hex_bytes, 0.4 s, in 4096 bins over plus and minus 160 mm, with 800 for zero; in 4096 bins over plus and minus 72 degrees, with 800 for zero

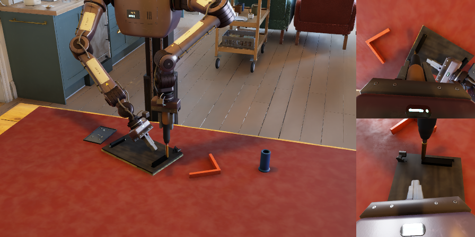R -114 976 1597, 58 76 -30, -46 0 -89, 0. L -53 830 1534, 0 100 0, -96 0 30, 34. Base. Camera 1007, 0 46 89, 100 1 0

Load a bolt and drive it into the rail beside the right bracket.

800800800800800800FF38027F1805800800800FFC800800800
